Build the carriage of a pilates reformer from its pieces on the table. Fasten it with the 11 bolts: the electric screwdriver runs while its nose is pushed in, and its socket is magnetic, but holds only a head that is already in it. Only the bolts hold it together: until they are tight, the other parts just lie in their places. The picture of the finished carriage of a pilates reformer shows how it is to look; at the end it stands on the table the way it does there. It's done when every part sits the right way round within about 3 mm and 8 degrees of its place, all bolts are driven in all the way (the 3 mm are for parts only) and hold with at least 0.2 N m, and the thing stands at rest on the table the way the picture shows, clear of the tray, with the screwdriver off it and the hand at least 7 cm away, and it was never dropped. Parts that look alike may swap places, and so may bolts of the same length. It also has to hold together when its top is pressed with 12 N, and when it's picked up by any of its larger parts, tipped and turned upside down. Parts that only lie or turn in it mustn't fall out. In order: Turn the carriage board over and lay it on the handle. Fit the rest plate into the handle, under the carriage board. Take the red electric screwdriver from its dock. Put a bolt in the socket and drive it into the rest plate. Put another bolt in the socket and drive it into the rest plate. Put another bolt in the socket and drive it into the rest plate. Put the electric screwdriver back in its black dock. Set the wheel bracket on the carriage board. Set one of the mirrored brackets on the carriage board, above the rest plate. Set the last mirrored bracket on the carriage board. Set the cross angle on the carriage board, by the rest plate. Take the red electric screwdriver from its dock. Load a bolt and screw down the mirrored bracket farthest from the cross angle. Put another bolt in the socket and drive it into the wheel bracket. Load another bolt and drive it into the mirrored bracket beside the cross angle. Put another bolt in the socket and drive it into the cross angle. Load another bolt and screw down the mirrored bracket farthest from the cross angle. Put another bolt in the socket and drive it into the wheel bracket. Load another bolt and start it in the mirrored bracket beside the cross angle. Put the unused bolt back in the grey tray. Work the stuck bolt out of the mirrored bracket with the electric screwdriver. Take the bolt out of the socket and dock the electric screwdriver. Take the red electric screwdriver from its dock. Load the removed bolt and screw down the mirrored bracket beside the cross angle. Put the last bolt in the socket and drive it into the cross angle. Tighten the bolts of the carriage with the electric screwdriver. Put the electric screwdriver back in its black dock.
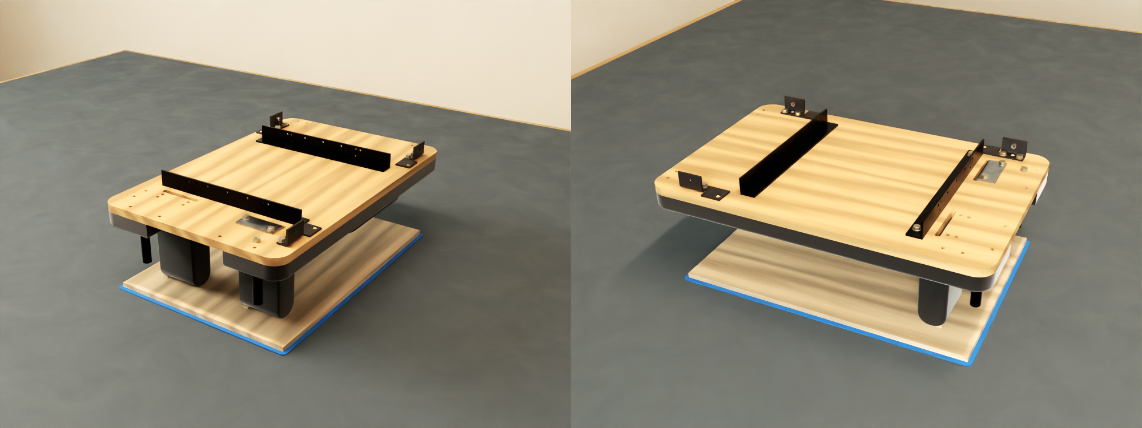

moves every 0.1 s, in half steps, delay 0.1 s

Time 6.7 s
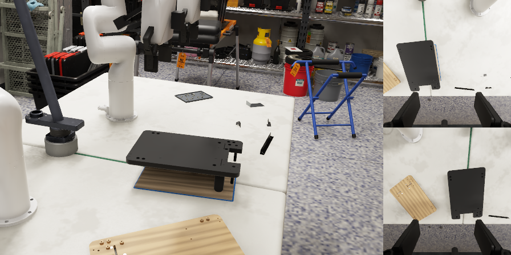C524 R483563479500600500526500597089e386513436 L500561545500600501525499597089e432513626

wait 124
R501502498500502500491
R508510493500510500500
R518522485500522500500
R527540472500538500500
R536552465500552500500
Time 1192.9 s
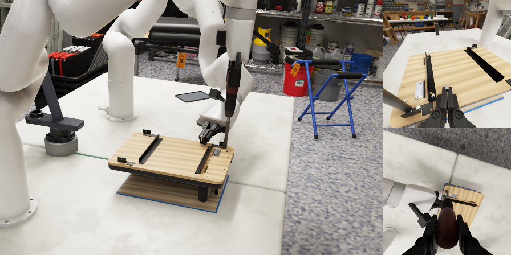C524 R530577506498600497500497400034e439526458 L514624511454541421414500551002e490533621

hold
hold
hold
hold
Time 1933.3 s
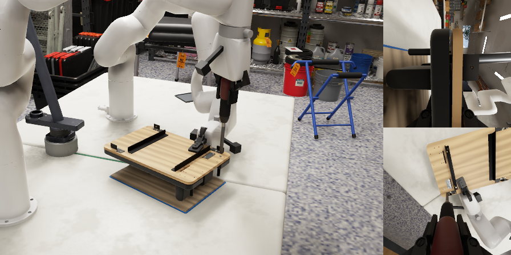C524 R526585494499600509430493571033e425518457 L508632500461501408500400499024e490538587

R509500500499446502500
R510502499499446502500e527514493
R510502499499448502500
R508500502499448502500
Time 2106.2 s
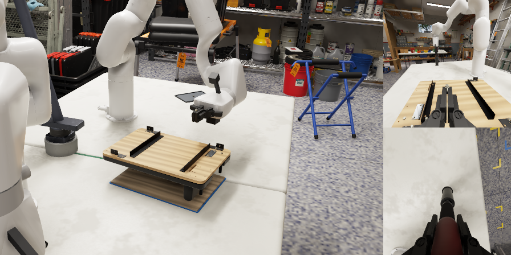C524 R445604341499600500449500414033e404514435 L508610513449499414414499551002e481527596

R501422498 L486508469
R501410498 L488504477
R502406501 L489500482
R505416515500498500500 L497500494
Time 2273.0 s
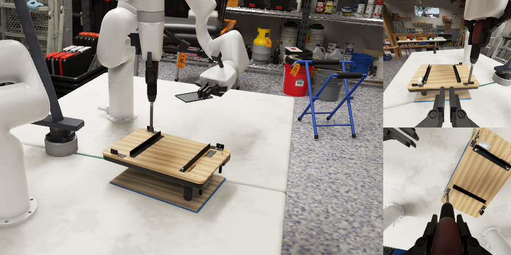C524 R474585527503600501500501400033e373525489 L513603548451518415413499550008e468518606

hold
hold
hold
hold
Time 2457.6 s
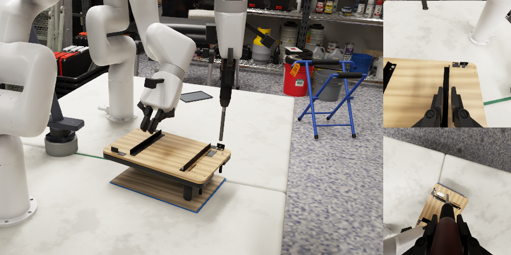C524 R524570486503600501500501400033e416522483 L476613506467573440408490538021e437511606

L532498516525476528500
L537500516523474532500
L539500516522474533500
L541502517520474537500
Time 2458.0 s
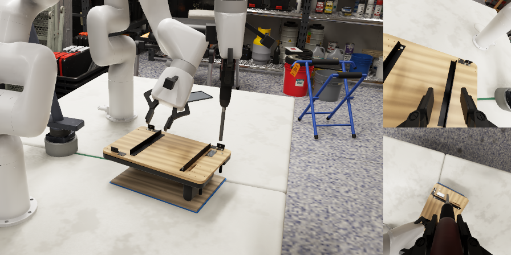C524 R524571486503600500500500400033e416522483 L484613509461575447409462514050e443512604

L538500515515476538500
L539502516512474539500
L539500516509474540500
L538498515505474540500
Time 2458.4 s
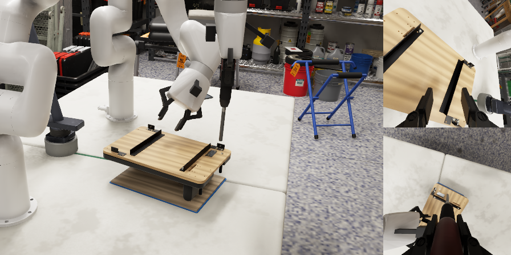C524 R524571486503600500500500400033e416522483 L492613513450567445422438494050e451513600

L539500516501472542500
L540502514497474542500
L540500514495474541500
L540496514491474541500
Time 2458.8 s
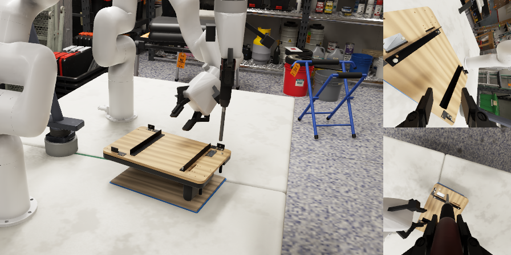C524 R524571486503600500500500400033e416522483 L499613515445553436443420482050e461516599

L542498515486472540500
L540500514484472539500
L540500514482472536500
L539500513478472534500
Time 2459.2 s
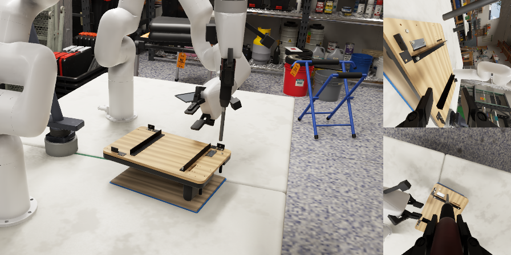C524 R524571486503600500500500400033e416522483 L509612519448527419476404483050e471520599

L536504514478474531500
L529512510478478527500
L522524506482482520500
L512534500487488511500
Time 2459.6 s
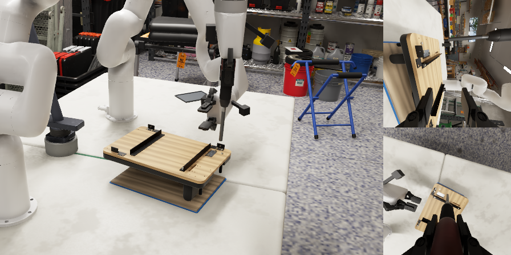C524 R524571486503600500500500400033e416522483 L515614521458508409494400494050e481526600

L504540493492494507500
L499550493
L498550492
L498546492
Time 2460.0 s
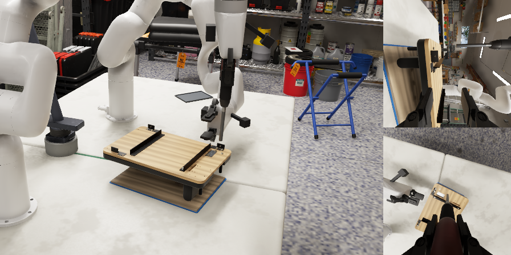C524 R524571486503600500500500400033e416522483 L516623520462501408499400499050e488533598

L500536491
L499528493
L500518496
hold
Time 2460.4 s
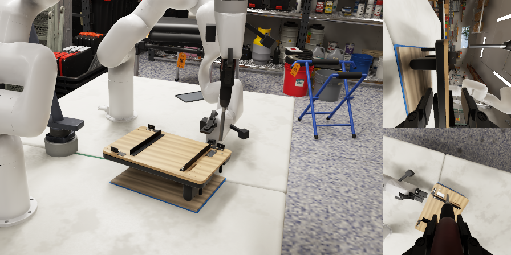C524 R524571486503600500500500400033e416522483 L516631519462501408499400499050e492537597

hold
hold
hold
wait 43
R494498487500502500500
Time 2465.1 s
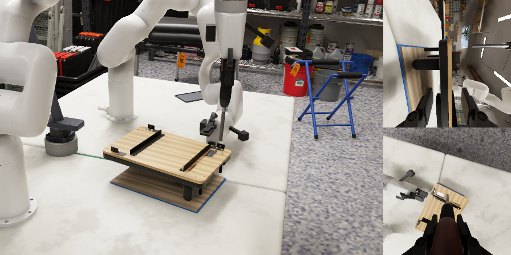C524 R524571486503600500500500400033e416522483 L516631519462502408499400499050e492537597

R484498472
R473496450501506498500
R465496436500508500500
R456498420500508500500
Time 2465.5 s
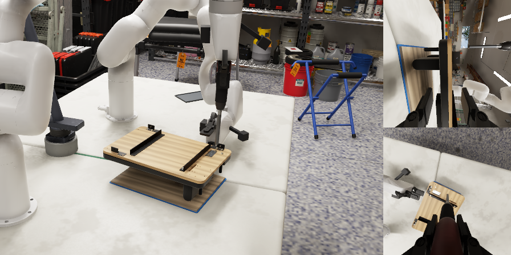C524 R519570477504600500496501400033e410518479 L516631519462501408499400499050e492537597

R449500409500508500500
R445500402499510502500
R447498408501510503500e471502515
R445496407499512502500
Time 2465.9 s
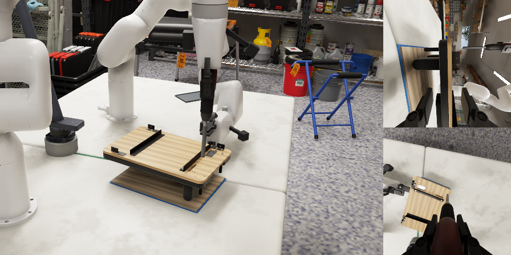C524 R508571457504600500490501401033e402516477 L516631519462501408499400499050e492537597

R446496405500512500500
R448498406500510500500
R449498407500510500500e493502508
R450498405499510502500
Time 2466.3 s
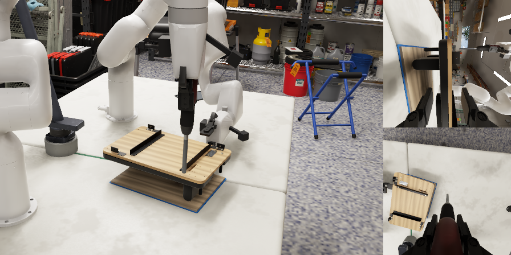C524 R496571435504600500481501402033e398517480 L516631519462501408499400499050e492537597

R449498404499510502500
R449500404500510500500e505498496
R449500407500510500500
R449498407500510500500
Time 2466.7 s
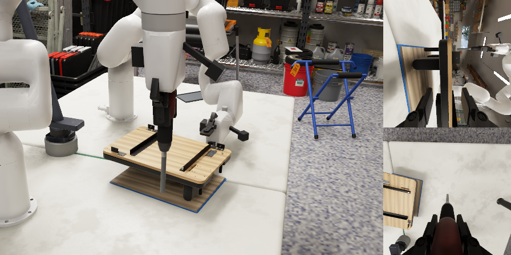C524 R486571415504600500474501403033e398516479 L516631519462501408499400499050e492537597

R444498404500512500500
R445496402498512499500e509494480
R448494406498510499500
R449496409500508500500
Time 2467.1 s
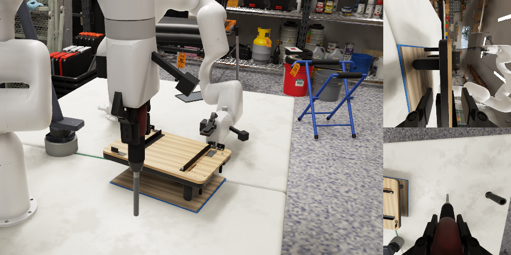C524 R476571397504600500468501405033e400515474 L516631519462502408499400499050e492537597

R444496404500510500500
R447498408500510500500
R445496402497510501500e511492453
R446496400500510500500
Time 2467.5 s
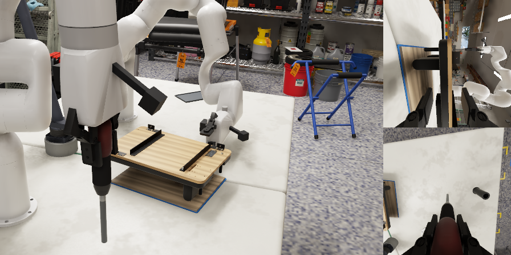C524 R464570376504600500461501408033e402513464 L516631519462502408499400499050e492537597

R450496405500510500500
R448496406498512499500
R449498409498510499500
R448502410500510500500
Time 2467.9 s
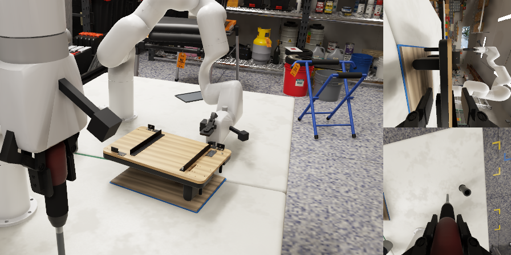C524 R452570353504600499453501412033e402511451 L516631519462502408499400499050e492537597

R452510418500508500500
R464516434497506501500
R476518454497504501500
R489518475
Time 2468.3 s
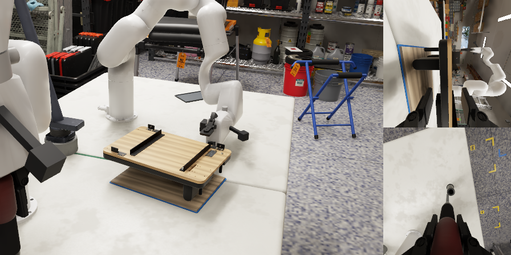C524 R446573342504600499450501414033e401512440 L516631519462502408499400499050e492537597

R494518490500502500500
R501512498
hold
hold
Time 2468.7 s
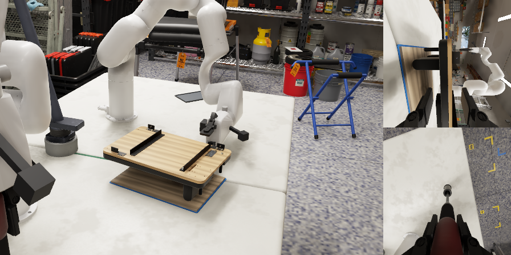C524 R445576340504600499449501414033e401513439 L516631519462502408499400499050e492537597

hold
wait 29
R500500500
R500504500
R500514500
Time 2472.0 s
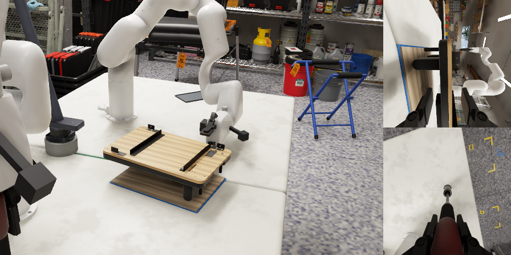C524 R445576340504600499449501414033e401513439 L516631519462502408499400499050e492537597

R499522502
R499530502
R500536500
R500548500
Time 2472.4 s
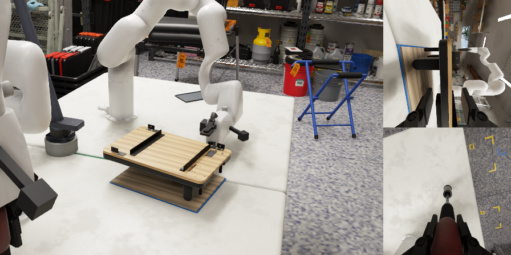C524 R445584340504600499449501414033e401513439 L516631519462502408499400499050e492537597

R499562502
R499570502
R498574499
R498566496
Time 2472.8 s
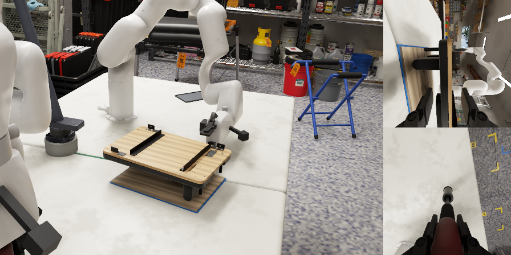C524 R445597340504600499449501414033e401513436 L516631519462502408499400499050e492537597

R498554499
R502536501
R502522501
R500514500
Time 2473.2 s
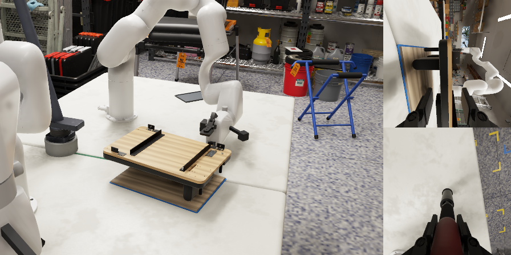C524 R445606340504600499449501414033e401514434 L516631519462502408499400499050e492537597

R500510500
R502504501
hold
hold
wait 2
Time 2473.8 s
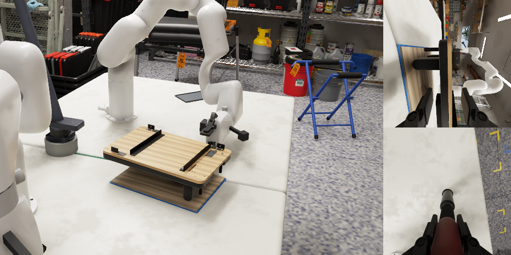C524 R445608340504600499449501414033e401514433 L516631519462501408499400499050e492537597

hold
hold
R500500500
R500502500
R500506500
R500498500
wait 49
R500500500500500500528
L500500509
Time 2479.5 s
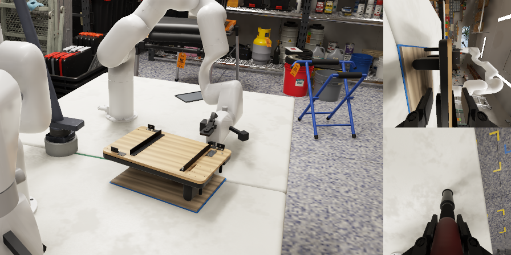C524 R445608340504600499449501414033e401514433 L516631519462502408499400499050e492537597

L497500521
L497500537
L496500548
R499492502 L496502560
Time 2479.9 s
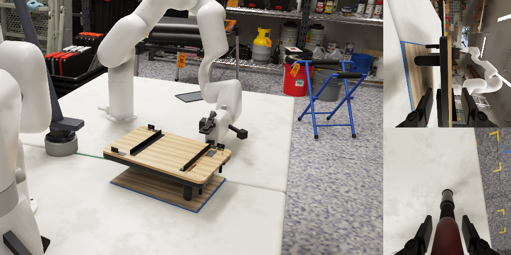C524 R445608340504600499449501414061e401514433 L515631524462502408499400499050e492536599

R499482502 L494500568
R499468497 L491500573
R498460499 L490500570
R497448501 L490500566
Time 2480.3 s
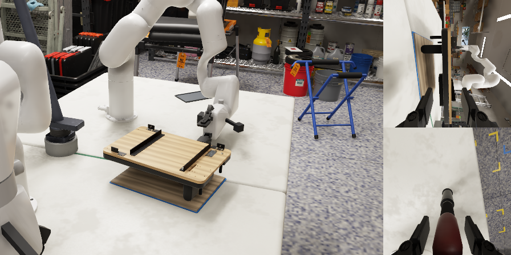C524 R445602340504600499449501414061e401513435 L513631540462502407499400499050e491534605

R498438499 L492498558
R497444501 L494500543
R496450502 L497500530
R499460502 L498500515
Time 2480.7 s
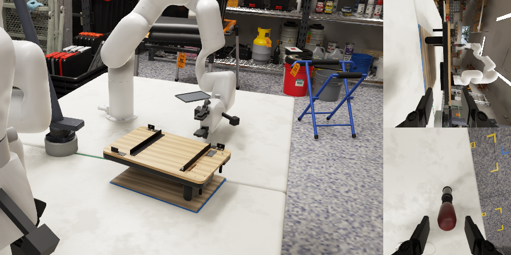C524 R444591340504600499449501414061e401513439 L511631549462502407498400499050e491533608

R499476502
R500488500
hold
R500500500
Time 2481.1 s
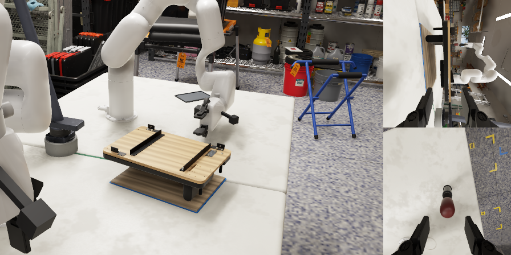C524 R444587341504600499449501414061e401512439 L511631551462501408499400499050e491534609

hold
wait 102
L500492500
L500480500
L500464500
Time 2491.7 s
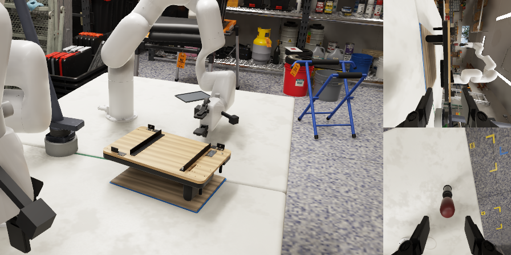C524 R444586341504600499449501414061e401512439 L511630550462501408499400499050e490532609

L498452499
L498444499501502498500
L500444500503504495500
L501452498507506488500
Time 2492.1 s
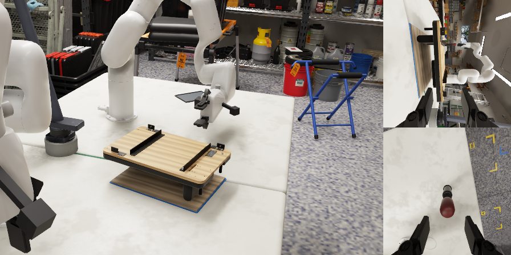C524 R444586341504600499449501414061e401512439 L511618550461503408497400498050e481525609

L501464498510508483500
L499476497514514476500
L503484499516516468500
L501490498514518464500
